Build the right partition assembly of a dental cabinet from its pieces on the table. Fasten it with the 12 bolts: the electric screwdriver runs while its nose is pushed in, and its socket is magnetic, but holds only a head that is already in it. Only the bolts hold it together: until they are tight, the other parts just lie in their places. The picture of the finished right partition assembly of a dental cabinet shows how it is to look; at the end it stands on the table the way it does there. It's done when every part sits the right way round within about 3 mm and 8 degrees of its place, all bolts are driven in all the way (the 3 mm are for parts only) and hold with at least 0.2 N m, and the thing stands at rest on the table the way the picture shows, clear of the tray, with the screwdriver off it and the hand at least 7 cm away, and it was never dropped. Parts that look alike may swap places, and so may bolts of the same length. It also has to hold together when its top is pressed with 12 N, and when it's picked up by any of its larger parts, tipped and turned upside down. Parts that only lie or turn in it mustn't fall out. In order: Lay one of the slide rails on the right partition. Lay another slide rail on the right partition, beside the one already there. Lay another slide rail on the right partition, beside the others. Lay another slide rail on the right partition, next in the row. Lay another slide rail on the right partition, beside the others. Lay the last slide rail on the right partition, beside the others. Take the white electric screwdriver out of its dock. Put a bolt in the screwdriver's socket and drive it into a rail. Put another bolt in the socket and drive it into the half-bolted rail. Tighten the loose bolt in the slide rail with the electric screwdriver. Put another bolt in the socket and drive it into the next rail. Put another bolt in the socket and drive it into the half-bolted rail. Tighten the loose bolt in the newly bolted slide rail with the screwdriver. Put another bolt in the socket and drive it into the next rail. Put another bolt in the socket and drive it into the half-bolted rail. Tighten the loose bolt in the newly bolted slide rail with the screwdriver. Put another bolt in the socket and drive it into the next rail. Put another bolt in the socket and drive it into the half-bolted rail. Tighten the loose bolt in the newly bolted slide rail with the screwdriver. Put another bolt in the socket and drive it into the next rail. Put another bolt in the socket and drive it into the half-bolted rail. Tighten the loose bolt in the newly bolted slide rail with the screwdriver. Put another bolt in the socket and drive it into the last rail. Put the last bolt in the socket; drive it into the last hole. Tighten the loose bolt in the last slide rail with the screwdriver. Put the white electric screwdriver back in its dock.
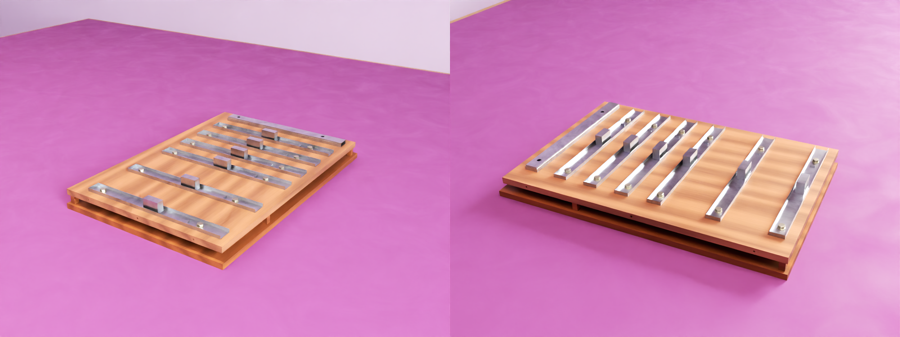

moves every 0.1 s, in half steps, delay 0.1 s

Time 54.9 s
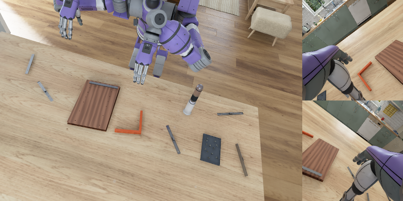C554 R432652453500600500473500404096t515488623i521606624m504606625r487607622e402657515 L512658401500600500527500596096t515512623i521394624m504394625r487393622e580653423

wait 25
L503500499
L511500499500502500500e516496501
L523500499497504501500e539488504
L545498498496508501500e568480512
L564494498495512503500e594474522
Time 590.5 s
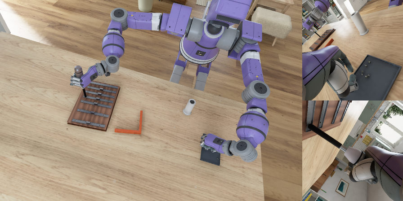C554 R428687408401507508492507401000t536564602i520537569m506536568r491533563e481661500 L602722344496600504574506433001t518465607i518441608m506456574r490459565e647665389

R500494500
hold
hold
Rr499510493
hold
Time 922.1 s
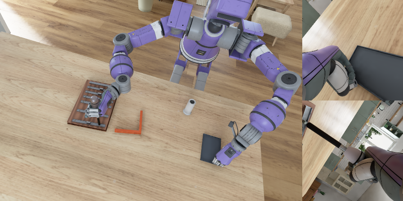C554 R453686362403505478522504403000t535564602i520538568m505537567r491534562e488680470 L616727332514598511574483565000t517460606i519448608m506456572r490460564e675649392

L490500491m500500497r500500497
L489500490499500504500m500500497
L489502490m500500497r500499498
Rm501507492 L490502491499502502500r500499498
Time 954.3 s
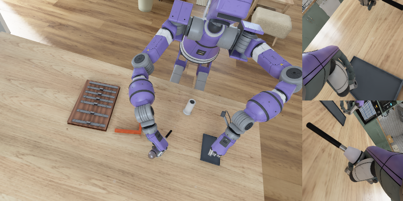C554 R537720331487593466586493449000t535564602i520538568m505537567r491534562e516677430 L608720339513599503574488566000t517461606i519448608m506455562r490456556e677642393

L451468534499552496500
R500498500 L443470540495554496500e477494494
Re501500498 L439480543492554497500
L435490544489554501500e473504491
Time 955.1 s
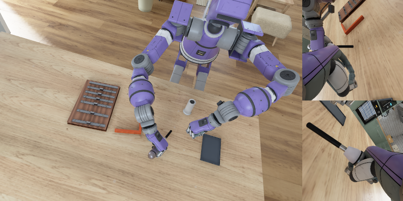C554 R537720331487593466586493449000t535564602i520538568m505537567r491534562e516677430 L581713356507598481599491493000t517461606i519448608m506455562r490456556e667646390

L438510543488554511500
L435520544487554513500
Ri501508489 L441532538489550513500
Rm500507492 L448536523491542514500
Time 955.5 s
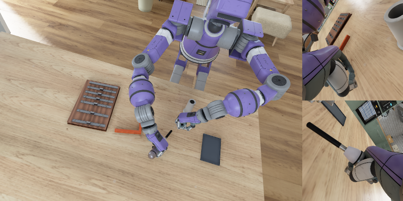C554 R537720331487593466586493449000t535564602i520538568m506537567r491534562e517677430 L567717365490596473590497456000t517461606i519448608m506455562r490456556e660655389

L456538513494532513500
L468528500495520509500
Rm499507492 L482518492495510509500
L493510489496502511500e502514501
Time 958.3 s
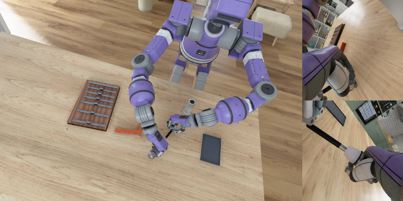C554 R537720331487593466586493449000t535564602i520538568m506537567r491534562e516677430 L559724364472591470580506441000t517461606i519448608m506455563r490456556e656665389

L503492499501506515500t502489493i502510494
Rm499507492 L503494497501510528500
Ri501508489 L502496494500510538500
L501496496502512551500r500499499
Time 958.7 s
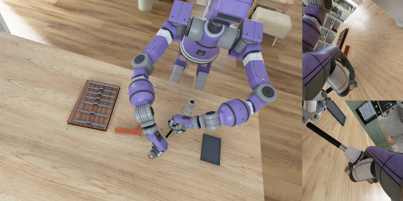C554 R537720331487593466586493449000t535564602i520538568m505537567r491534562e516677430 L559722364454585473574520436000t517461606i519448608m506455563r490457557e662674392

L500498494505512563500
L501502492505510550500
Rm500507492 L498502493504506527500
L495498496e491506503
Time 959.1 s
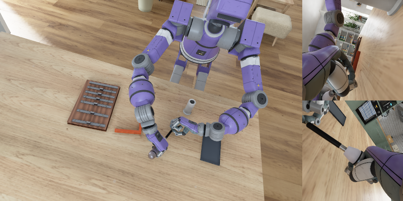C554 R537720331487593466586493449000t535564602i520538568m505537567r491534562e516677430 L557721363427565480559545432000t517461606i520448608m506455563r490456556e662691398

L497498497m500500499
L499498497503500499500
L499500497506502496500
L497500497510508489500
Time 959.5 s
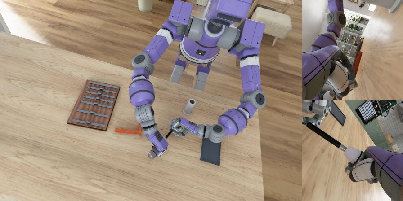C554 R537720331487593466585493448000t535564602i520538568m505537567r491534562e517677430 L557721362427566482558546433000t517461606i520448608m506455562r490456556e661689398

L497498497514512482500
L499498497520514477500
Ri501508489 L499496497523514476500
L499496497520512477500
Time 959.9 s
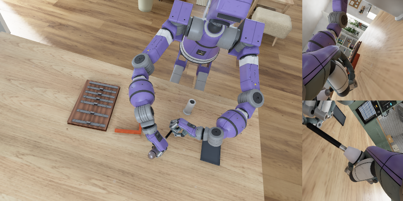C554 R537720331487593466585493448000t535564602i520538568m505537567r491534562e517677430 L557721363437578499558547434000t518461606i520448608m506455562r490456556e651683394

L499496496517510480500
L499496496513508481500
L497496497506504477500
L496496499488490465500e505458485
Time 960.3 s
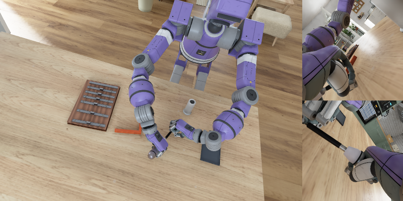C554 R537720331487593467585493448000t535564602i520538568m505537567r491534562e517677430 L557721363449586510561544434000t518461606i520448608m506455562r490456556e642678393

L494494500472476451500
Ri500508489 L495496503460468443500
L492498504456466437500e489394482
Rm501507492 L492502506452464434500t501488493
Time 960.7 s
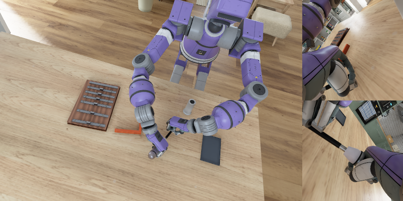C554 R537720331487593466586493449000t535564602i520538568m505537567r491534562e517677430 L557722362489597480583498444000t518461606i520449608m506455562r490456556e645661389

R499498502 L492502504451462431500
Ri501508489 L496500501457468444500
L498498499476482469500i501509495
hold
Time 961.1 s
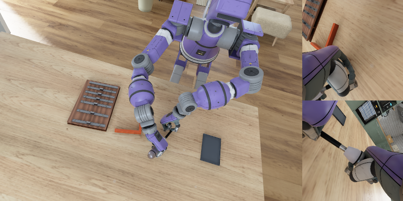C554 R537720331487593466585493449000t535564602i520538568m506537567r491534562e516677430 L558721361532584455582452469000t518460606i520449608m506455562r490456556e628645392

Rm500507492 L500498500
L500500500
hold
L499502502503502503500t501491493i500507496
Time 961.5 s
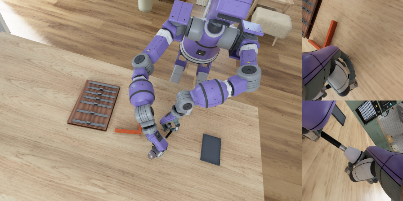C554 R537720331487593466585493448000t535564602i520538568m506537567r491534562e517677430 L558721361533583455582452470000t518460606i521449608m506455562r490456556e628645392

Ri502508489 L501502503506504508500t500492494i499505497
L505502504506504508500t500493495i498504498
L504504506t500494496i498503498
L504506508503502503500i500503499
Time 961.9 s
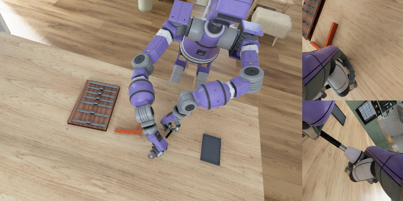C554 R537720331487593466586493449000t535564602i520538568m506537567r491534562e516677430 L559722362528586456584456467000t517460606i519448608m506455562r490456556e631646391

Rm499507492 L509508511506504506500t501495497m500500501e518500496
L513508513513510519500i500503499r500501501
L513506513520524540500t501498499i501504498
R502500501502500501500i501508489 L515506511527532557500m500500502
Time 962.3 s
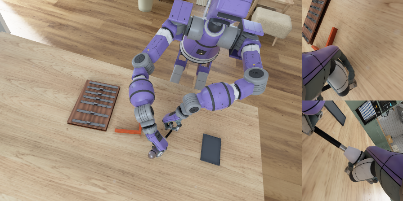C554 R537720331487593466586493449000t535564602i520538568m505537567r491534562e517677430 L560724365504594465585478452000t517459605i520450608m506455563r490457556e641650389

L515504507527536570500i501503498r500500501
L509504503520528561500r500500501
L507504498508514534500m500501501
Lr500501501
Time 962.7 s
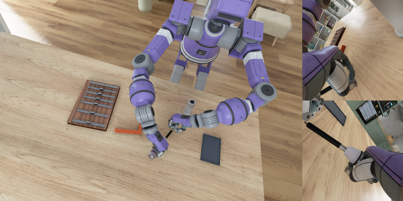C554 R537720331487593467586494449000t535564602i520538568m505537567r491534562e517677430 L560724366467592478578513438000t518459605i520450608m506456565r490457557e658669390

Rm500507493
Lm500500501
Lr500500501
hold
Ri500508489
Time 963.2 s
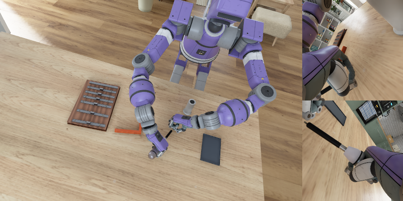C554 R537720331487593467586494449000t535564602i520538568m505537568r491534562e517676430 L560724366467592478578513438000t518459605i520450608m506456566r490458559e658670390

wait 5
Ri501508488m501507492
hold
hold
Rm500507492
hold
Ri502508489
hold
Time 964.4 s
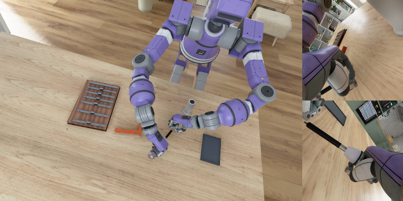C554 R537720331487593467586494449000t535564602i520538568m506537567r491534562e517676430 L560724366467592478578513438000t518459605i520450608m506456566r490458559e658670390

hold
hold
Ri501508489
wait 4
Rm499507492
hold
hold
R498498499 L502496501503498497500
R497496497 L508492501504496493500e502480494
